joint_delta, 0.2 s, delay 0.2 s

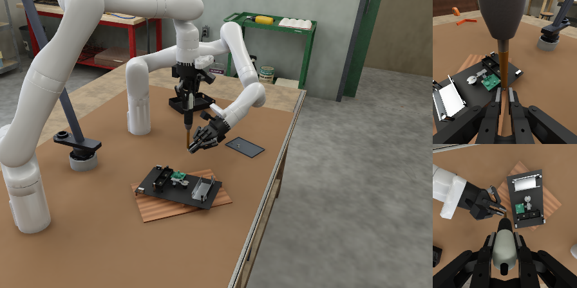R joints 48 32 -9 64 5 83 -64, 391 96 307, 3 1 -100, -14 -99 -2, 30. L joints -30 71 -60 91 4 67 111, 408 118 118, -55 -65 -52, -77 64 0, 11. Camera 830 -972 829, -25 82 -51, 94 33 6

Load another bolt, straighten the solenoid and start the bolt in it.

R493488500512498499506490 L486476498467507546501500
